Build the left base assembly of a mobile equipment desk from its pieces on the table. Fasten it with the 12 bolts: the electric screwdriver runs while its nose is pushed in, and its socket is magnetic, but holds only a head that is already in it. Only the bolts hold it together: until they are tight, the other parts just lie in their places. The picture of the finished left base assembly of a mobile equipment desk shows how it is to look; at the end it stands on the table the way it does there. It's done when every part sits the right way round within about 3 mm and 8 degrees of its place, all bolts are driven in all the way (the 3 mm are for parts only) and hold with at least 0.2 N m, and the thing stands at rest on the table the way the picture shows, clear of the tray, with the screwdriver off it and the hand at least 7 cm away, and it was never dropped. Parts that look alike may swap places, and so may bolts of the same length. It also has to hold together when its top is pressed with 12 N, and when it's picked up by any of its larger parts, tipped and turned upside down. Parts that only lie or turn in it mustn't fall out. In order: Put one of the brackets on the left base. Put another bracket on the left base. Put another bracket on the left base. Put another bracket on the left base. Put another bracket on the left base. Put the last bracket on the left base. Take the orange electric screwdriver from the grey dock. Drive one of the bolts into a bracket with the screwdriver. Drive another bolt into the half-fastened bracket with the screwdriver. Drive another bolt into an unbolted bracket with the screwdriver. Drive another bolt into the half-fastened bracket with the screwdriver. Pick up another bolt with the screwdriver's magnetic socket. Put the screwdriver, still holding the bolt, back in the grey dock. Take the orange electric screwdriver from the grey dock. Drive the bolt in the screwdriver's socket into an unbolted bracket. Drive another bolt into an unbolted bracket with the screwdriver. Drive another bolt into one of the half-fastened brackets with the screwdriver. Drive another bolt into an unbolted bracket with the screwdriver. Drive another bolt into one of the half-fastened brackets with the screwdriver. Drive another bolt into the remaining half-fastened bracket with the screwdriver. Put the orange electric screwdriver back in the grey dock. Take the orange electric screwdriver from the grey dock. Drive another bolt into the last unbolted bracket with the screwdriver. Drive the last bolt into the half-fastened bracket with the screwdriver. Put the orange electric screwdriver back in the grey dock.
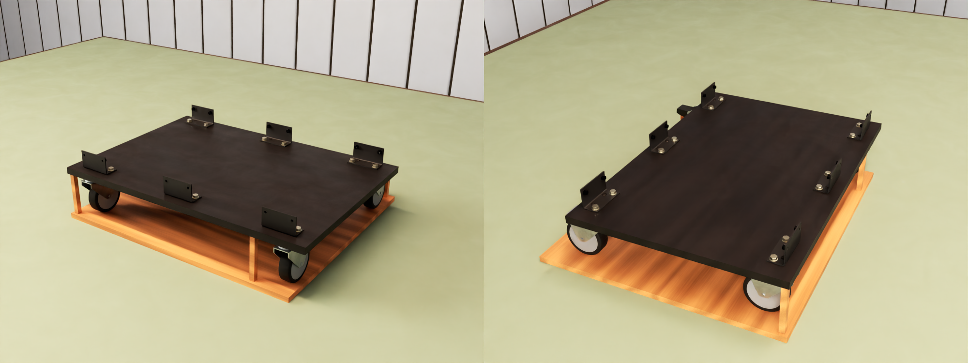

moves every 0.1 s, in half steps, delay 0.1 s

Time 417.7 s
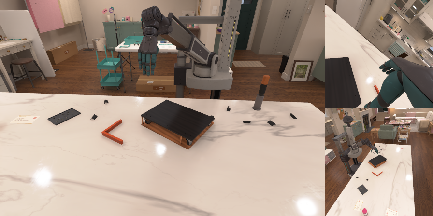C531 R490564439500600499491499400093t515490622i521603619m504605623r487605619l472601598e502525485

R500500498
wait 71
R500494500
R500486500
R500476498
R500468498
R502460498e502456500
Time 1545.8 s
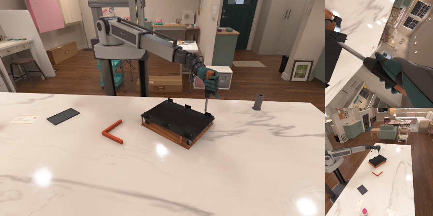C531 R551585426470525408595507470000t565596579i521543585m505535580r489532576l472540573e520563495

hold
hold
hold
hold
hold
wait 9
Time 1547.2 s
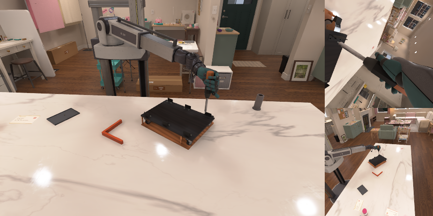C531 R551585426470525408595507470000t565596579i521543585m505535580r489532576l472540573e520563495

hold
hold
hold
hold
hold
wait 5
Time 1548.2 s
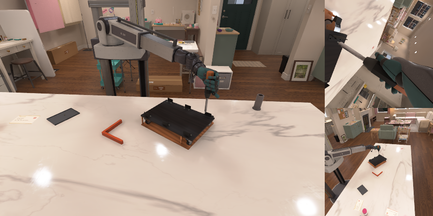C531 R551585426470525408595507470000t565596579i521543585m505535580r489532576l472540573e520563495

hold
hold
hold
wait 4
R494502499
R492504500
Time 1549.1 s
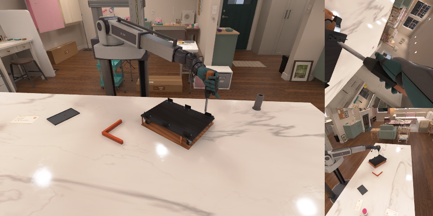C531 R551585426470525408595507470000t565596579i521543585m505535580r489532576l472540573e520563495

R494506499
R498506500
R498508500
R498508498
R497510497
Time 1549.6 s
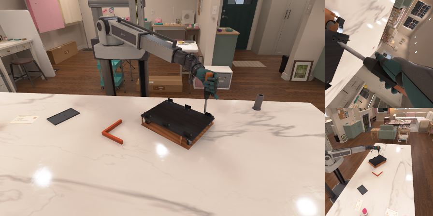C531 R550587426470525408595507470000t565596579i521543585m505535580r489532576l472540573e520565496

R499510496
R498508498
R494508501
R493504506
R497500507
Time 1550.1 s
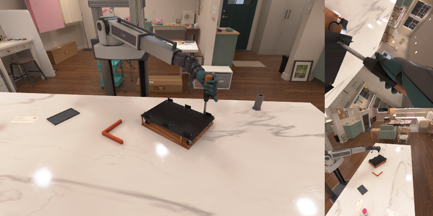C531 R550590426470525408595508470000t565596579i521543585m505535580r489532576l472540573e519567495

R500498500
R500498492
R500498490
R501498496500500500500
R502498502
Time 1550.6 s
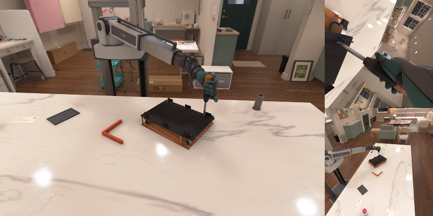C531 R550590425470525408595508470000t565596579i521543585m505535580r489532576l472540573e520567495

R501498506
R495498507
R490498502
R489498496
R494498491
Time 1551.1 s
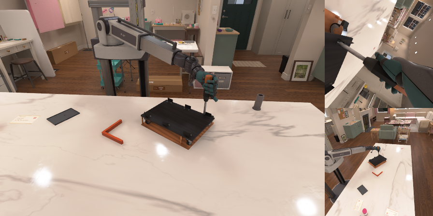C531 R550590426470524408595508471000t565596579i521543585m505535580r489532576l472540573e519567496

R500500490
R504500489
R505500495
R507500503
R503500505
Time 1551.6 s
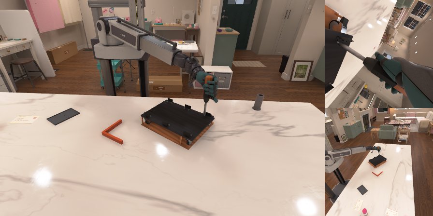C531 R550590424469524408595508470000t565596579i521543585m505535580r489532576l472540573e520567494

R495498505
R489498507
R492498502
R497500497
R501502494
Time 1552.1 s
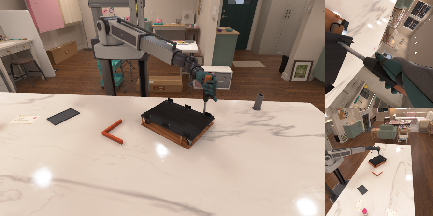C531 R550590426470524408595507471000t565596579i521543585m505535580r489532576l472540572e519567496

R499504494
R497508497
R497510497
R497510497
hold
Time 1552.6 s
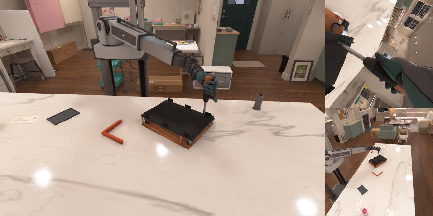C531 R550592426470525408595508471000t565596579i521543585m505535580r489532576l472540572e520568495

R498506498
R498506500
R498506500
Rl500499498
hold
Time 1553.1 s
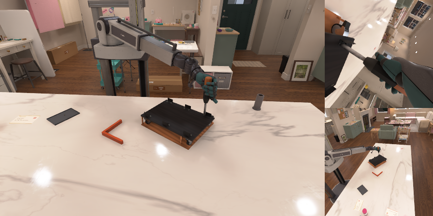C531 R550592426470525408595507470000t565596579i521543586m505535580r489532576l472540572e520569495

hold
hold
Rl500499497
hold
hold
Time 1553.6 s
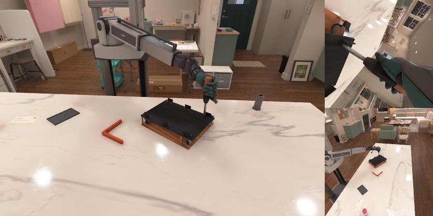C531 R550593426470525408595507470000t565596579i521543586m505535580r489532576l472540572e520569495

hold
hold
R500504498
hold
hold
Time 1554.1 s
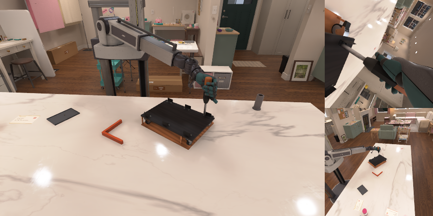C531 R550593426470525408595507471000t565596579i521543585m505535580r489532576l472539572e520569495

R498504500
hold
hold
hold
hold
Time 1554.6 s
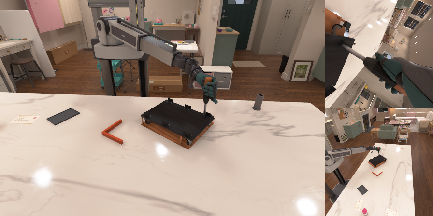C531 R550593426470525408595508471000t565596579i521543586m505535580r489532576l472539572e520569495

R498504498
R496506499
hold
hold
hold
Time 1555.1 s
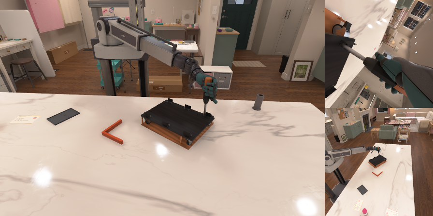C531 R550593426470525408595507471000t565596579i521544586m505535581r489532576l472540572e520569495

hold
hold
hold
hold
hold
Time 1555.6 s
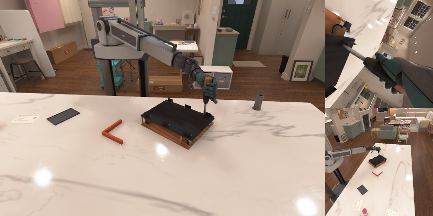C531 R550593426470525408595507471000t565597579i521544586m505535580r489532576l472539572e520569495

hold
hold
hold
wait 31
R498502498
R498498498
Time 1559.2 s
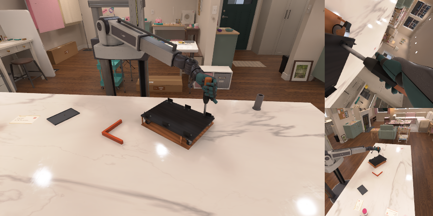C531 R550593426470525408595507470000t565597579i521544586m505535580r489532576l472539572e520569495

R498490498
R498478500
R492462500
R476454501
R456458498504498499500
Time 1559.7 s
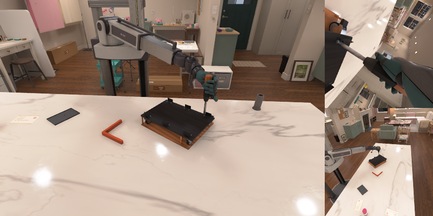C531 R550589426470524408595508470000t565596579i521544586m505535580r489532576l472539572e519566496

R434470488516492498500
R416482480526486498500
R406494483526484496500
R404500485524486497500
R400504486524488499500
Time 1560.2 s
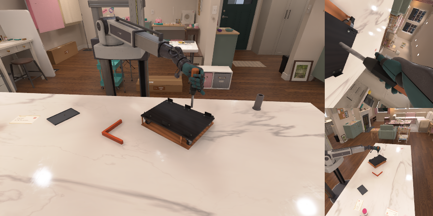C531 R532582423478537410597510480000t565596579i521544586m505535580r489532576l472539572e499554491

R401506488522488499500
R399508488520488499500
R399510488520490499500
R400512492520490499500
R398514494520490499500
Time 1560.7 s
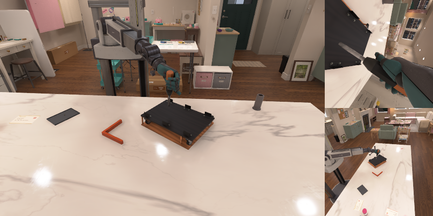C531 R505585420487553416599512493000t565596579i521544586m505535580r489532576l472539572e471549484

R399514496519492502500
R401514496519492502500
R399516498519492502500
R400518500519492502500
R402520500519492504500
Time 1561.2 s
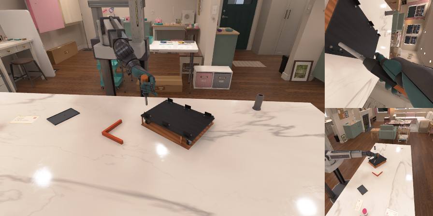C531 R479589420494565425599513503000t565596579i521544586m505535580r489532576l472539572e446548478

R402522500517490504500
R402522500517490504500
R403522499519492504500
R405522499519492504500
R403522499517492504500
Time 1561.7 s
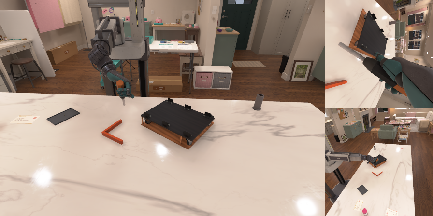C531 R453595420498575434598515514000t565596579i521544586m505535580r489532576l472539572e424548471

R406522503518492506500
R407524505520492506500
R405528505520492506500
R405532505520492506500
R405534507520490508500
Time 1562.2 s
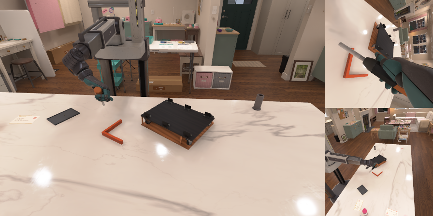C531 R428602422500584446596516525000t565596579i521544586m505535580r489532576l472539572e403551464

R405534507520490508500
R405538505520490508500
R404542503521490510500
R407550505523488509500
R413556507523488511500
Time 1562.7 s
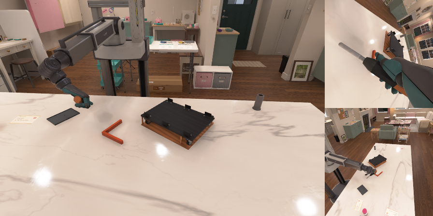C531 R403612424499592460592517536000t565596579i521544586m505535580r489532576l472539572e383557455

R423562513524488513500
R430566518524488513500
R443558513521488512500
R457550508516492509500
R468538505510496506500
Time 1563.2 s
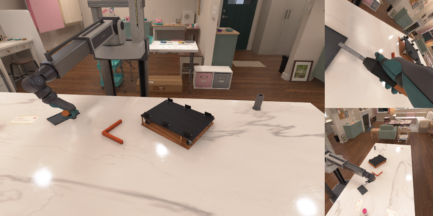C531 R382630428494597478584517551000t565596579i521544586m505535580r489532576l472539572e368572445

R479526505505498505500
R486514503
R492506500
hold
hold
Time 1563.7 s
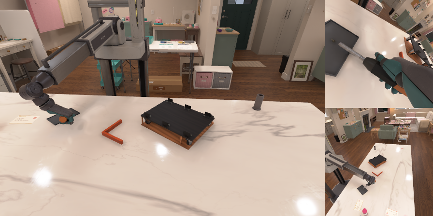C531 R378636428492598481583517553000t565596579i521544586m505535580r489532576l472539572e366575444

hold
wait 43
R498502502497502505500
R495506505493506514500
R494508508492508518500
R493508506492506518500
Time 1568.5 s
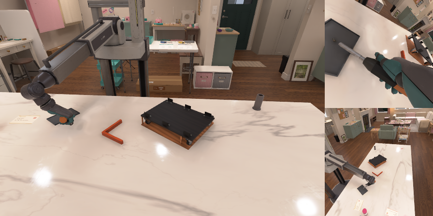C531 R377637429487597479583522550000t565596579i521544586m505535580r489532576l472539572e368575446

R493508506492506518500
R494508508492506518500
R494508510494504512500
R494508512497502505500
R494504512
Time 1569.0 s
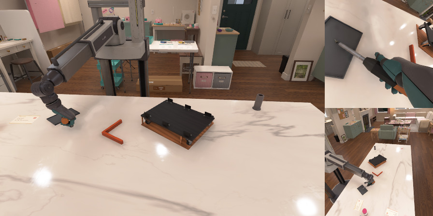C531 R375639430471592473581538544000t565596579i521544586m505535580r489532576l472539572e373576452

R494498512
R493498514
R489498517
R487498524
R485498532
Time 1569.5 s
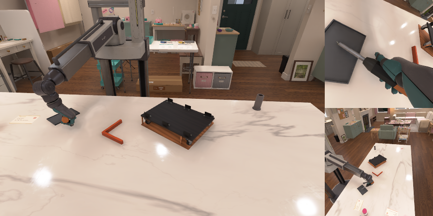C531 R373640434470591472581539543000t565596579i521543586m505535580r489532576l472539572e372576456

R487498532
R492498527
R494498518
R494500512
R495500507
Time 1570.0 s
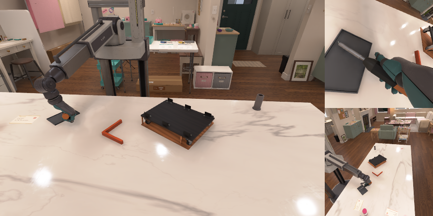C531 R370640441471591472581539543000t565596579i521543586m505535580r489532576l472539572e370576463

R497500503
R498500498
R497500497
hold
R498500498
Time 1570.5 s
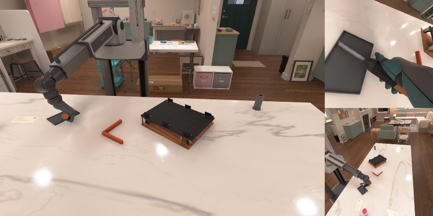C531 R369640442470592473581539543000t565596579i521543586m505535580r489532576l472539572e369576464

hold
hold
R500496498
R501490496
R489488486500512500500
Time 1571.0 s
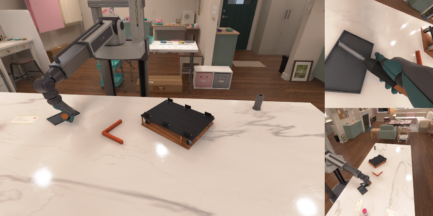C531 R369640442470592473581539543000t565596579i521543586m505535580r489532576l472539572e369576463

R472490476500528500500
R459492472500536500500
R451492474500538500500
R450492479500538500500
R452490480500538500500
